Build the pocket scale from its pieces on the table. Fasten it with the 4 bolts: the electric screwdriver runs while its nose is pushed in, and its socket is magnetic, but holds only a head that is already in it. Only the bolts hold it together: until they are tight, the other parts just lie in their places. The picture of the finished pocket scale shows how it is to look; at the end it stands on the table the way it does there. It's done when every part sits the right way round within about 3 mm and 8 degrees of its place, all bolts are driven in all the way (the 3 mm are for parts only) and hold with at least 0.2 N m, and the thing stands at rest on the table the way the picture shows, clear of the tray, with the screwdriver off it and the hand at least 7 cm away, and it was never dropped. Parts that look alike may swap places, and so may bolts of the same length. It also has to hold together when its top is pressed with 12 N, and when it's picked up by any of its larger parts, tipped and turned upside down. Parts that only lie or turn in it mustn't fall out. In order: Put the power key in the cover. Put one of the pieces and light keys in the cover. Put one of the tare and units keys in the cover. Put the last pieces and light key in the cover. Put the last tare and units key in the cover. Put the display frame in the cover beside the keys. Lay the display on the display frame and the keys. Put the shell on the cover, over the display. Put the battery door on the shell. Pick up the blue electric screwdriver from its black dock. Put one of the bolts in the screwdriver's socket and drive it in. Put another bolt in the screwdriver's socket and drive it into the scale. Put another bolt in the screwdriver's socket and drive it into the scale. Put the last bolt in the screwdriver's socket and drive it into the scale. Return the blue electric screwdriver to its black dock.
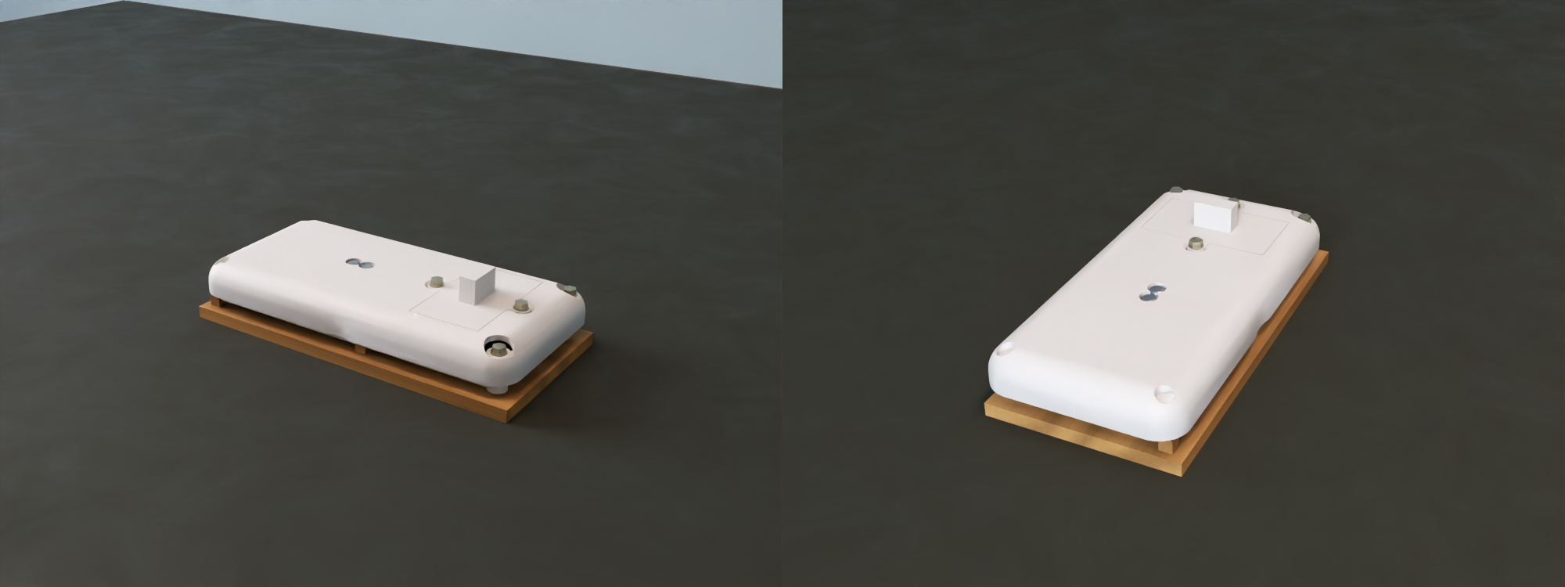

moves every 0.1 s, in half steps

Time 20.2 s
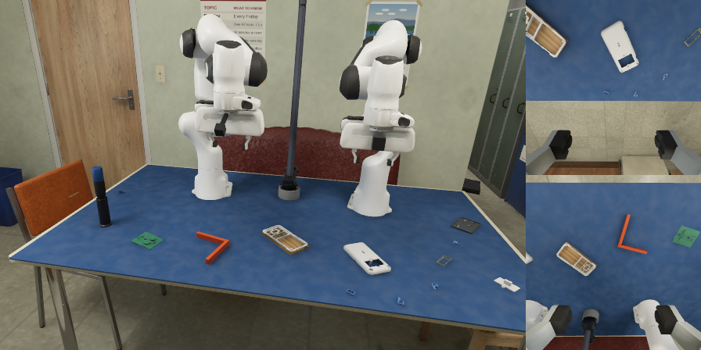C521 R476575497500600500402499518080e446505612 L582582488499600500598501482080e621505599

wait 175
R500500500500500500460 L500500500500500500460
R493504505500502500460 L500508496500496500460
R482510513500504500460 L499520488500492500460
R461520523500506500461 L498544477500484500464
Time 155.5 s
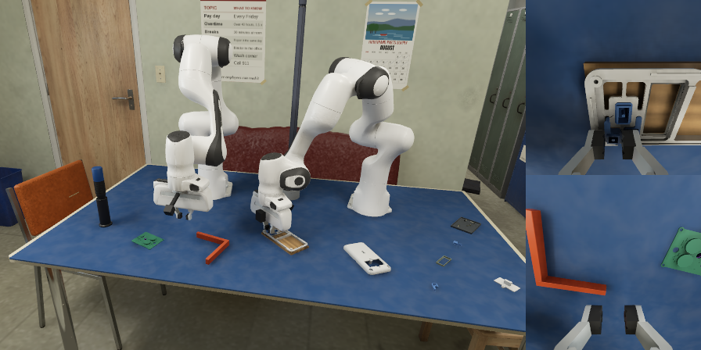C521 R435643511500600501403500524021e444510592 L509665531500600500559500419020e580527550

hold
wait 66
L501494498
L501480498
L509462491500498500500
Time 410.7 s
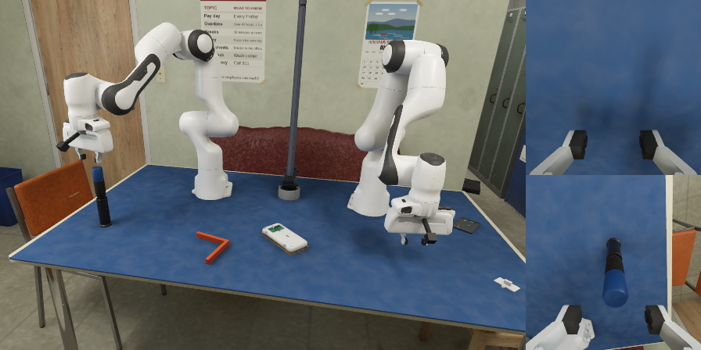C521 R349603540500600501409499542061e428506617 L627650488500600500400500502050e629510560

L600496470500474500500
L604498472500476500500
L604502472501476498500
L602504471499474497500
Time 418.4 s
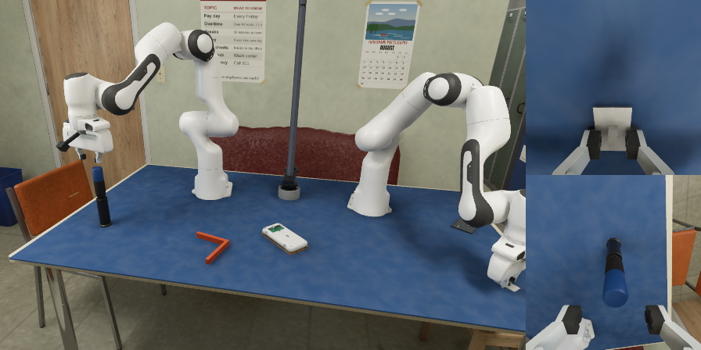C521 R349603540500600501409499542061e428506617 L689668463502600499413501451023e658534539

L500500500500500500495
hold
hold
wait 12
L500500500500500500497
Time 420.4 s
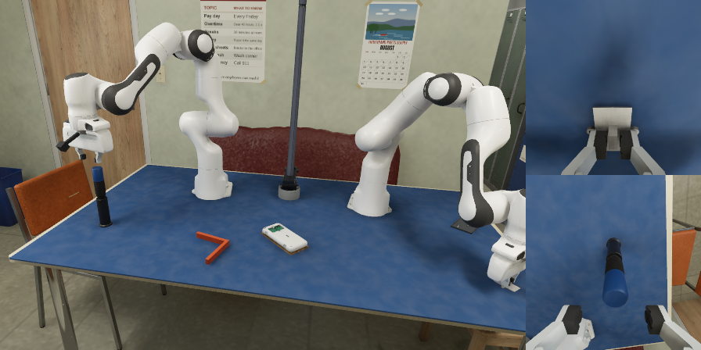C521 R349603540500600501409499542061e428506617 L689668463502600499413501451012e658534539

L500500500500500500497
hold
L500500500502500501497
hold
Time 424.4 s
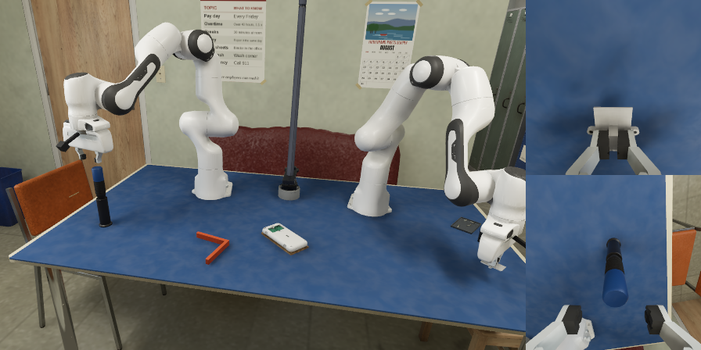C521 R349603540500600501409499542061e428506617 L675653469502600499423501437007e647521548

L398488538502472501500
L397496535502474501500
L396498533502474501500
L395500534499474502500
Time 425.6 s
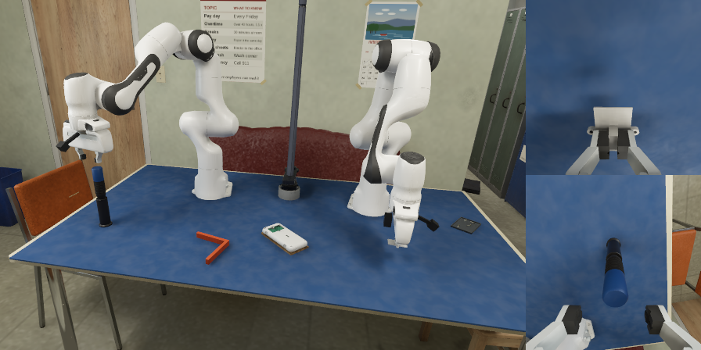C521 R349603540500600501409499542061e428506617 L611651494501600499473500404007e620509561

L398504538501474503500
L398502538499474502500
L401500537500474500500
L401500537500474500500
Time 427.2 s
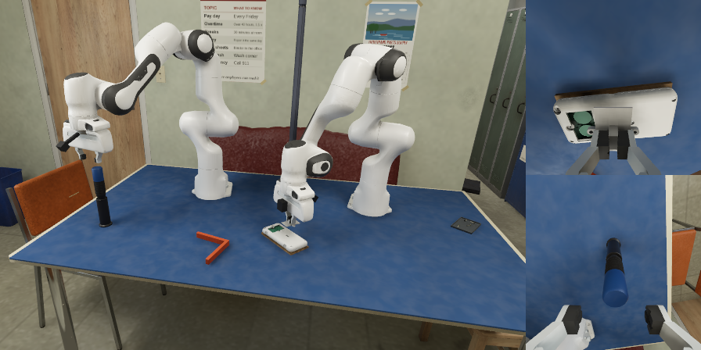C521 R349603540500600501409499542061e428506617 L526653527500600500551500414007e593515559

L434514525501482503500
L460522513500488500500
L480526508
L492526503
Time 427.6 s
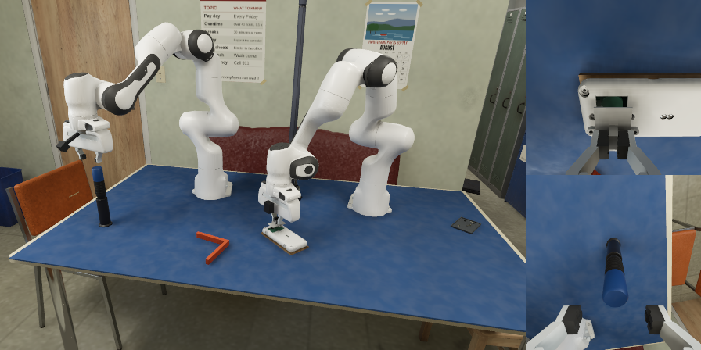C521 R349603540500600501409499542061e428506617 L516657531500600500559500419007e586519556

L497522501501500503500
L500512500
hold
L500500500
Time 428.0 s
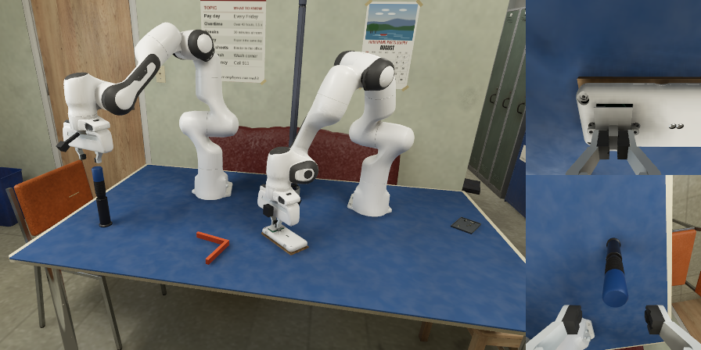C521 R349603540500600501409499542061e428506617 L516660531499600500559501419007e585521555

hold
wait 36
L501502498
L501504498501500498500
hold
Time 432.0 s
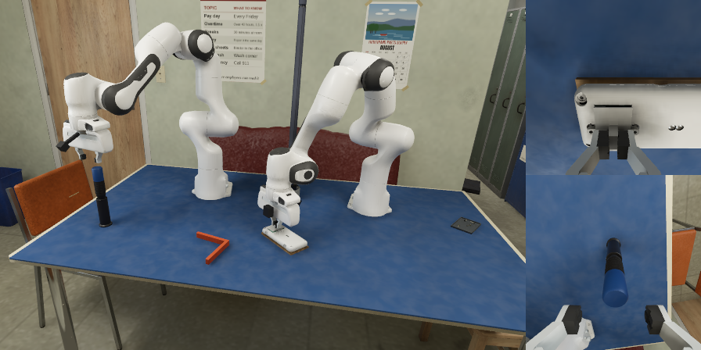C521 R349603540500600501409499542061e428506617 L516660531500600501559501419007e584521554

hold
hold
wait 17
L500504500
hold
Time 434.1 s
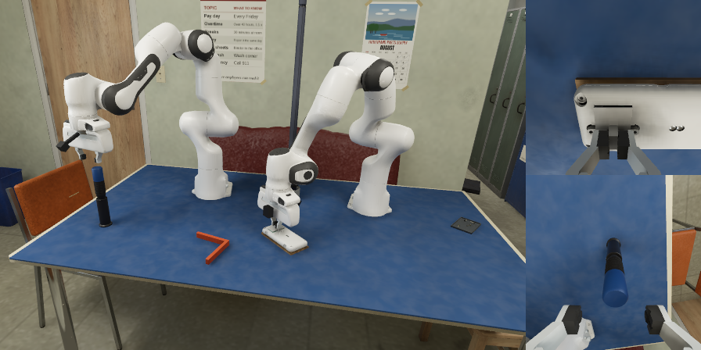C521 R349603540500600501409499542061e428506617 L516661530500600501559500419007e584521554

hold
L500502500
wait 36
L499500502
hold
hold
L501500498
hold
L502500496
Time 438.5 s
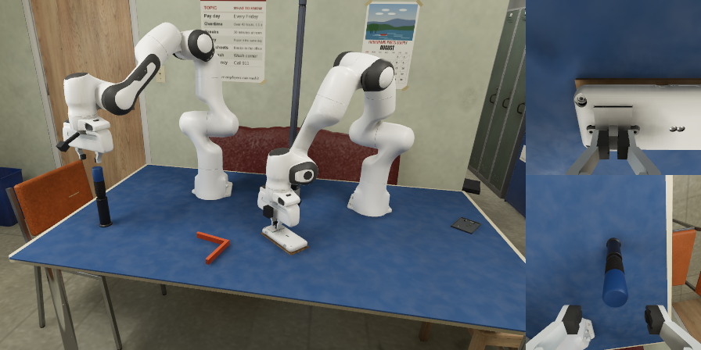C521 R349603540500600501409499542061e428506617 L516661530500600501559501419007e584522554

L502500496
L501502498
hold
L497500501
hold
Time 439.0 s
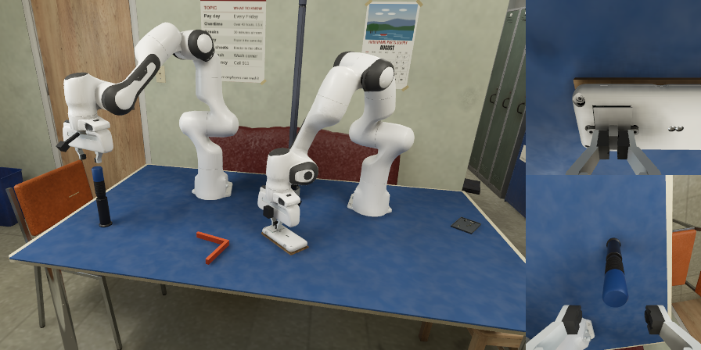C521 R349603540500600501409499542061e428506617 L516661530500600501559500419007e584522554

hold
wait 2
L502502501
L504502502
L503502504
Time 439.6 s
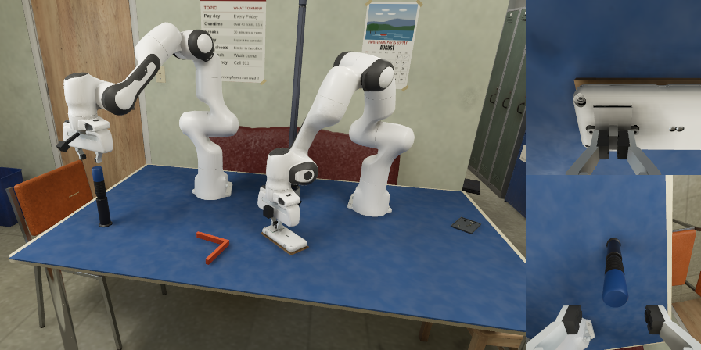C521 R349603540500600501409499542061e428506617 L516661530500600500559500419007e584522554

hold
L498502499
hold
L498500499
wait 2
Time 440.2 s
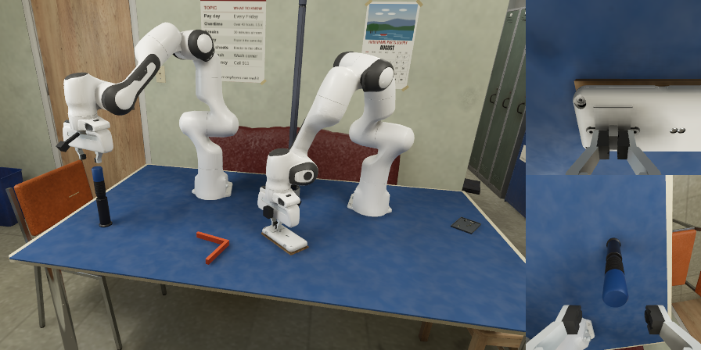C521 R349603540500600501409499542061e428506617 L516661530500600501559500419007e584522554

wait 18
L498504499
hold
hold
hold
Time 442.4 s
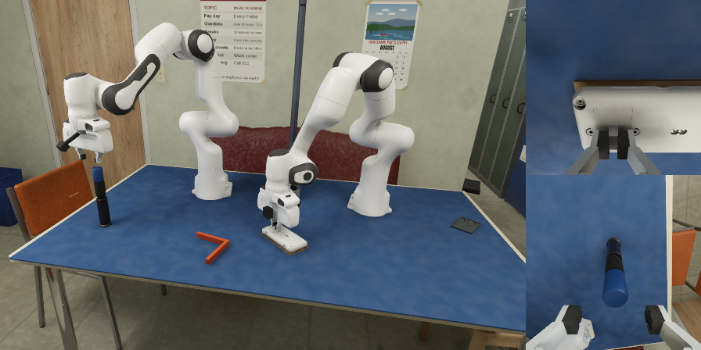C521 R349603540500600501409499542061e428506617 L516661530500600501559500419007e584522553

hold
hold
hold
hold
hold
hold
hold
hold
hold
hold
hold
hold
hold
hold
hold
hold
hold
L500500500
L500498500500500500508
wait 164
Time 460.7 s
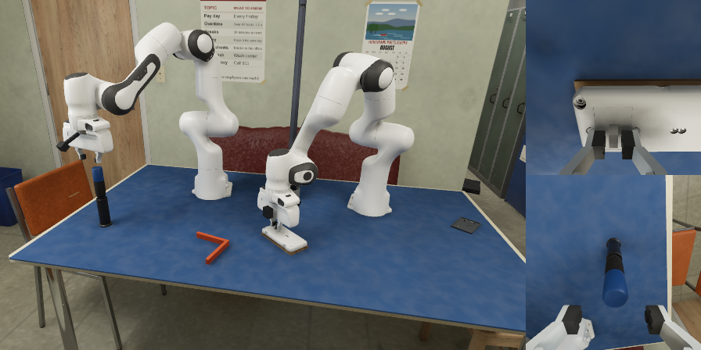C521 R349603540500600501409499542061e428506617 L516661530500600501559500419015e584522554

R503510508
R504520518498500499500
R507532526
R507540526
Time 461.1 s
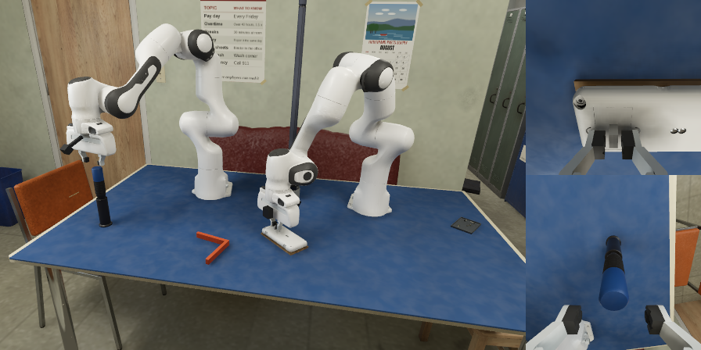C521 R350608544500600500409500542061e428506619 L516661530500600501559500419015e584522554

R507544517
R503544508
R502542501
R500542500
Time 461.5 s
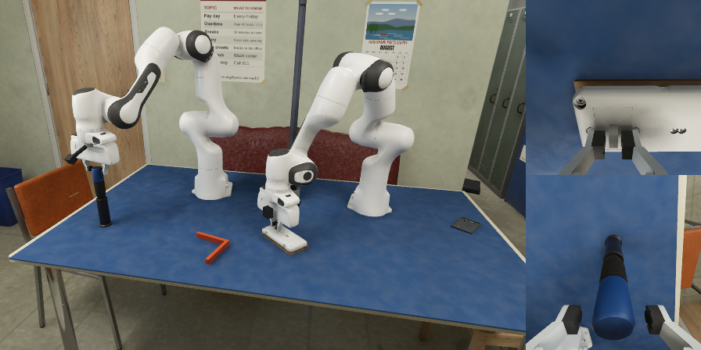C521 R351617545500600500409500542061e427506615 L516661530500600501559500419015e584522554

R500534500
R499526502
R497514501
R500506500
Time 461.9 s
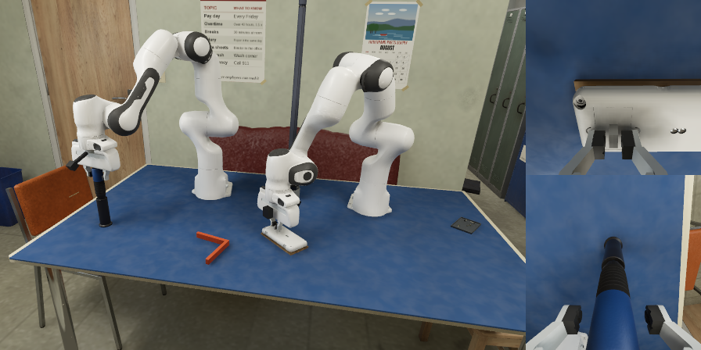C521 R351622545500600500409500542061e427507610 L516661530500600501559500419015e584522554

hold
hold
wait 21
R500500500500500500497
hold
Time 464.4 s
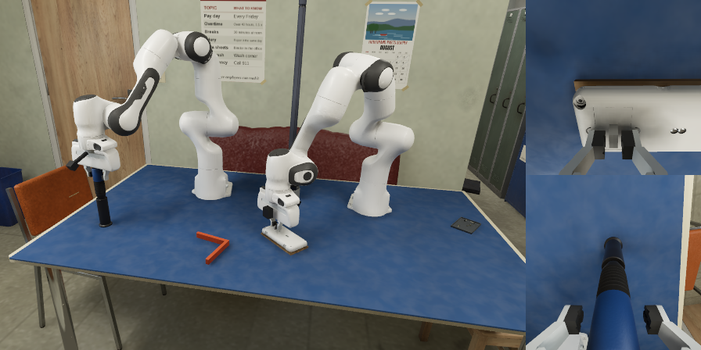C521 R351621545500600500409500542058e427507610 L516661530500600501559500419015e584522554

R500500500500500500497
hold
R500500500500500500497
hold
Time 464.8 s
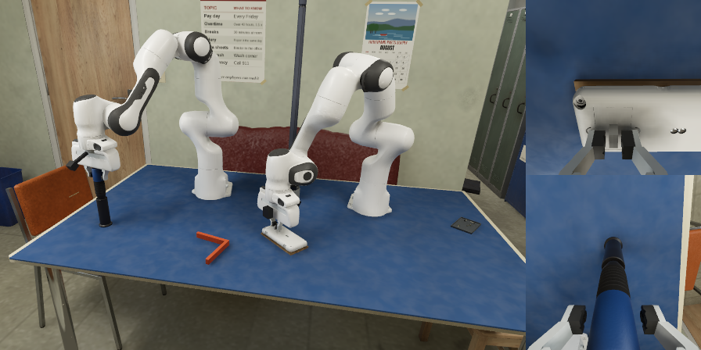C521 R351621545500600500409500542052e427507610 L516661530500600501559500419015e584522554

R500500500500500500497
hold
R500500500500500500497
hold
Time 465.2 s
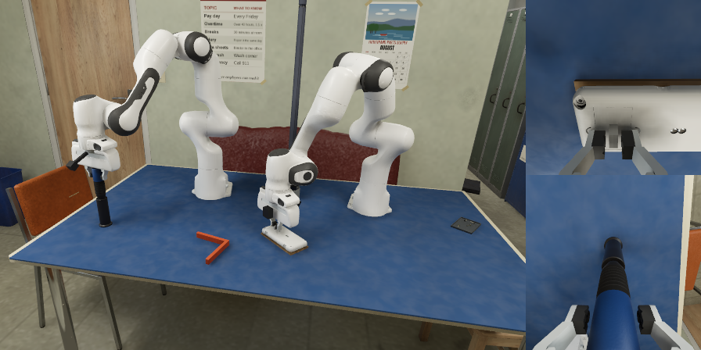C521 R351621545500600500409500542046e427507610 L516661530500600501559500419015e584522554

R500500500500500500497
hold
R500500500500500500497
hold
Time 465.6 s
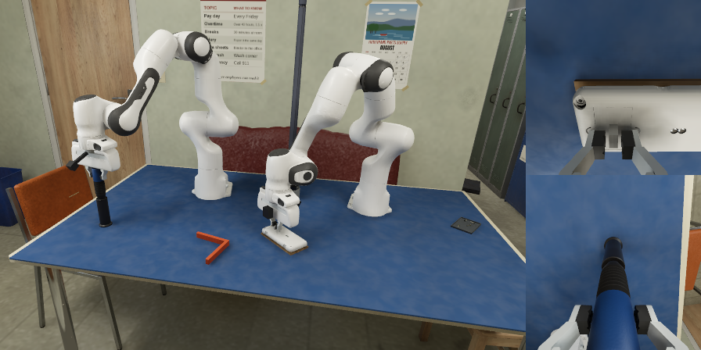C521 R351621545500600500409500542040e427507610 L516661530500600501559500419015e584522554

R500500500500500500497
hold
R500500500500500500497
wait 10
R500500500500500500490
R500500500500500500490
R500500500500500500490
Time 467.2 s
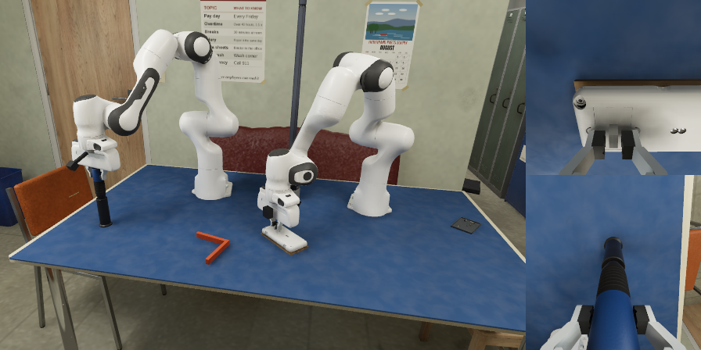C521 R351621545500600500409500542037e427507610 L516661530500600501559500419015e584522554

hold
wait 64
R500494500 L500492500
R500480500 L503480499
R500458500 L519464494500496500500
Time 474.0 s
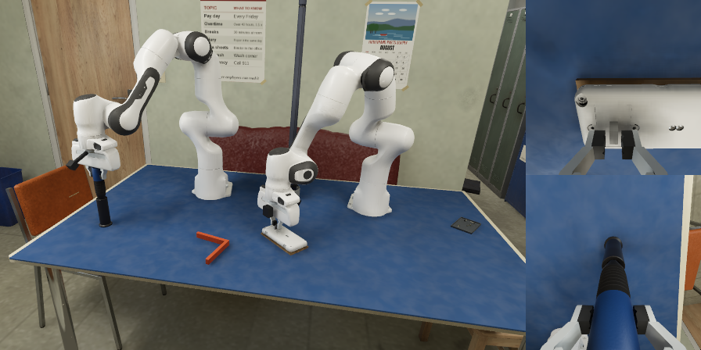C521 R351620545500600500409500542037e427507611 L516659530500600501559500419015e585521555

R498436499 L544454484500488500500
R498426499 L570456473500482500500
R500424500 L587470461500478500500
R502428501e502500550 L596484457500478500515
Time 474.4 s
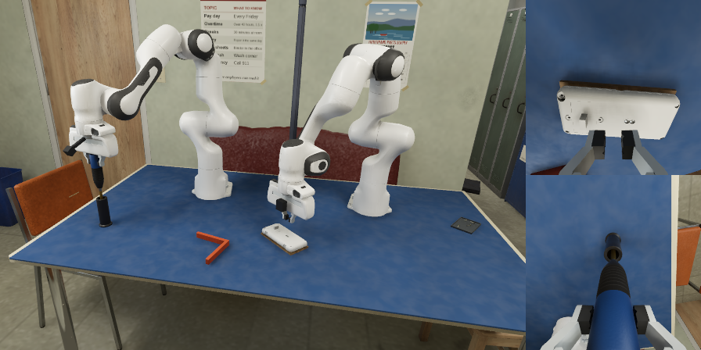C521 R351607545500600500409500542037e428506622 L529651525500600500568500427015e595514561

R498428499 L598494457500478500500
R502430496 L597498459501478498500
R512432495500496500500 L598500457501476498500
R532444494500490500500 L598498457500476500500
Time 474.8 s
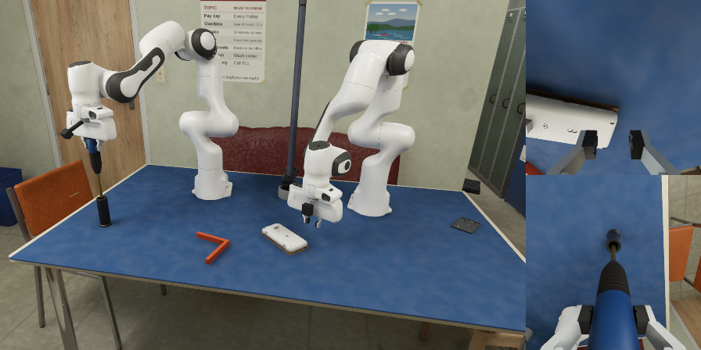C521 R352592545500600500409500541037e429506630 L549650516499600500579501439030e602511564

R564464492500480500500 L599500460500478500500
R589482491500472500500 L599500460499478497500
R602490493500470500500 L599500458499478497500
R606492495501468498500e503516560 L599496458499478497500
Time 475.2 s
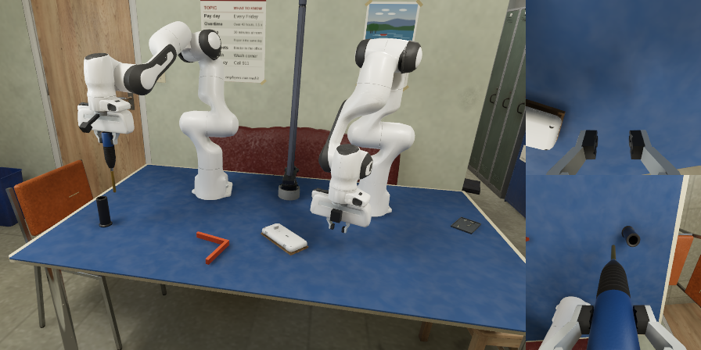C521 R368587543499600500403499524037e432508642 L570650507499600500588501452030e608509565

R608492494501468498500 L599498460500478500500
R608492494499468497500 L599498460500478500500
R608490494501466498500 L599500458501478498500
R605490492501466498500 L602500458499478497500
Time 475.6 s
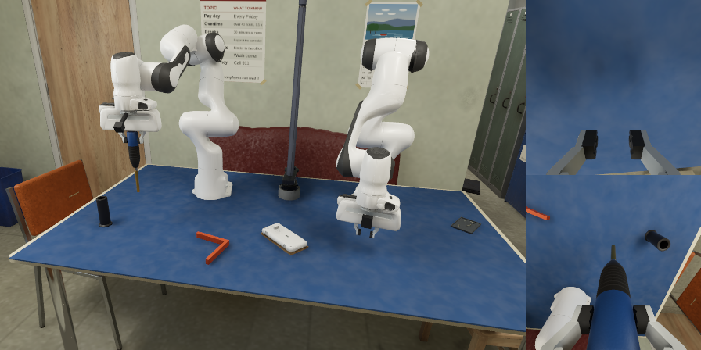C521 R391586542499600500400499501037e433512653 L591650498499600501594501467030e613509564

R604494490501468498500 L601502459498476499500
R604494490498468499500 L600502461498476499500
R607494492500468500500 L599502460501478498500
R607494492501468498500e479508510 L600502470501476498500
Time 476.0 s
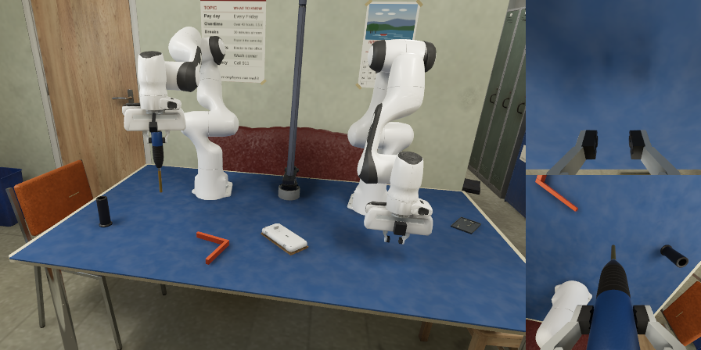C521 R412585540499600500403499477037e431514657 L612650489499600500599501483030e618510560

R609496492501466498500 L604500485498476499500
R609496492499466497500 L603500505498476499500
R609496492501468498500 L600502524498474499500
R607496492501468498500 L593502542501474498500
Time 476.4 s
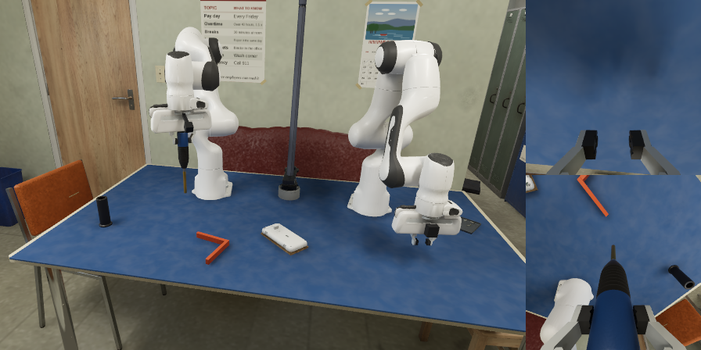C521 R435584538499600500411499455037e428514657 L633650489499600500600501501030e623510559

R606494491501468498500 L586500557501476498500
R604492490499468497500 L581500561500478500500
R606492491501468498500 L583502562500478500500
R608494490500466500500 L585502563501478498500
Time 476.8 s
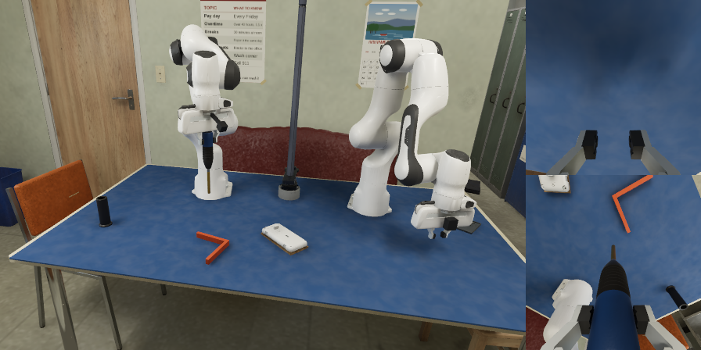C521 R457583536499600500424500435037e426512651 L652651501499600500598501518030e628509564

R607494492500466500500e500484451 L586498566501478498500
R607494492501468498500 L586498566500478500500
R609494492499468497500 L586496566500478500500
R608494490499468497500 L586498564501478498500
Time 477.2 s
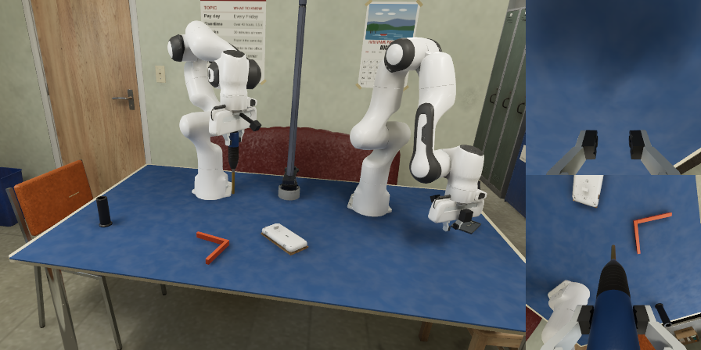C521 R479583534499600500442499419037e428508640 L670650515499600499594501533030e632508570

R606494489501468498500 L588500565501478498500
R595496490500472500500 L587502567501478498500
R580494493500476500500 L587500567501478498500
R557494493499482497500 L587500562501476498500
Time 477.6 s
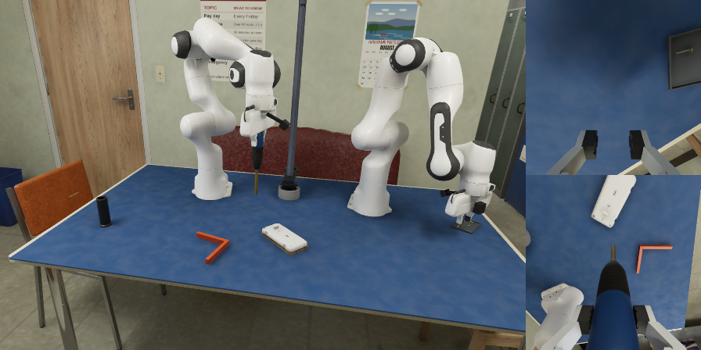C521 R499582532498600500460499408037e434506630 L688650529500600499588500548030e636508572

R538496495501488498500 L587504559500476500500
R521498497 L582512559502478501500
R510498498500498500500 L578522558503478499500
L566532551501478498500
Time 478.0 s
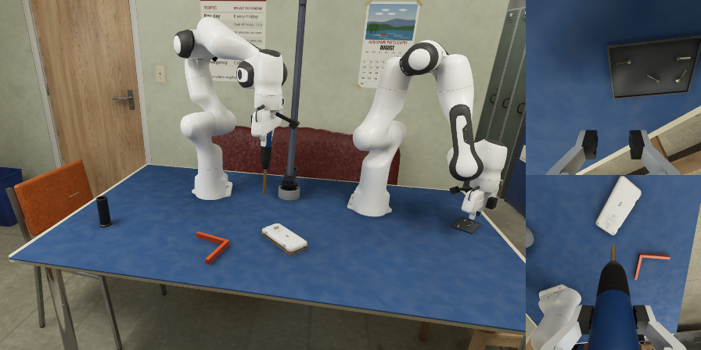C521 R504581531499600500465500406037e436505627 L706652541499600500579501562030e643511569

L551540541501482498500
L533538528501488498500
L520526517501492498500
L512514508
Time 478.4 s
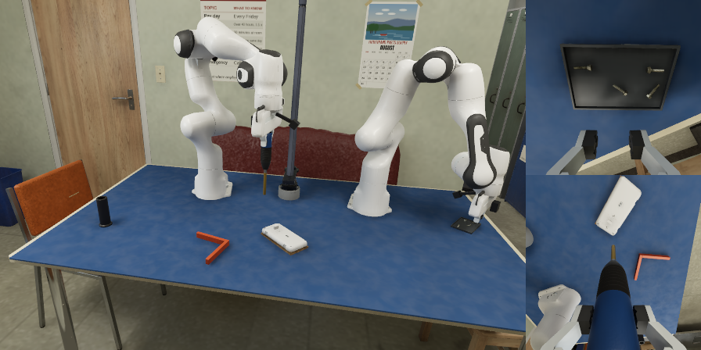C521 R504582531499600500465500406037e436505627 L714659548500600500572500569030e652515563

hold
L500502500
hold
hold
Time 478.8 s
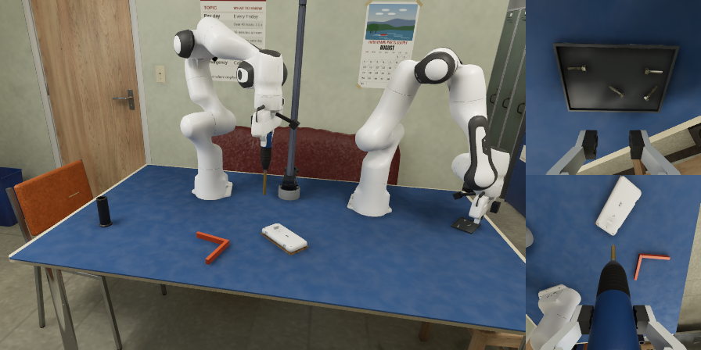C521 R504582531499600500465500406037e436505627 L715660548500600500572500570030e653516563

hold
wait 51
L500494500
L500480500
L502474501500512500500
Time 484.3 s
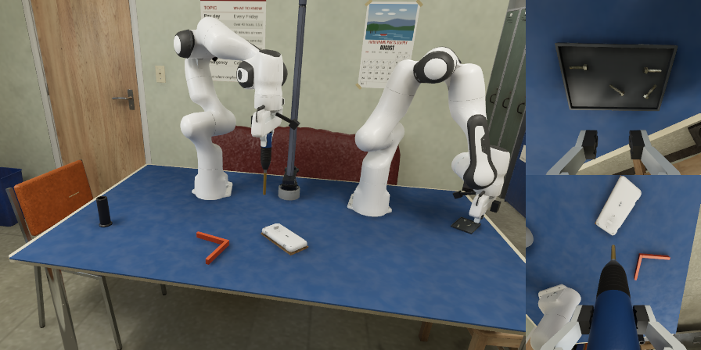C521 R504582531499600500465500406037e436505627 L715658548500600500572500570030e651515564

L498482504500536500500
L495496506500554500500
L493502505500560500500
L493506505500562500493
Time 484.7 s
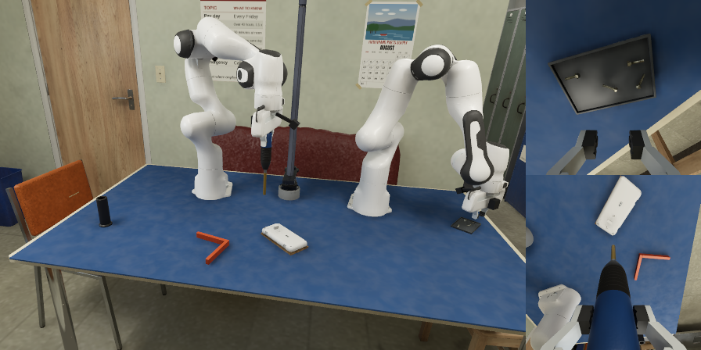C521 R504582531499600500465500406037e436505627 L714656549500600500591500542030e650513567

L493508505500562500500
L495508506500560500500
L495508506500560500493
L495508506499560502500
